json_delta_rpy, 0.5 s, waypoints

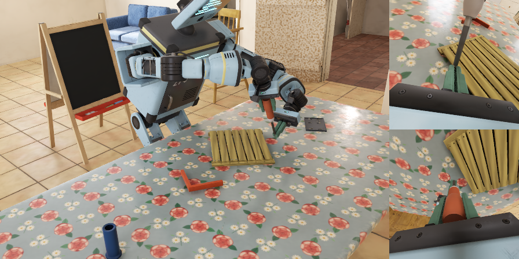R 589 -11 219, -4 43 -90, -87 -47 -18, 34. L 581 68 73, 8 -86 -51, -100 -9 1, 3. Base. Camera 1414 -1212 810, -66 62 -43, 70 71 -4

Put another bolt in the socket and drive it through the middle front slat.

{"right": {"position": {"x": 0.1, "y": -0.9, "z": 0.9}, "grip": 0.00}, "left": {"position": {"x": 0.1, "y": -2.4, "z": 3.9}, "rotation": {"roll": -0.5, "pitch": -0.2, "yaw": 0.0}, "grip": 0.05}}
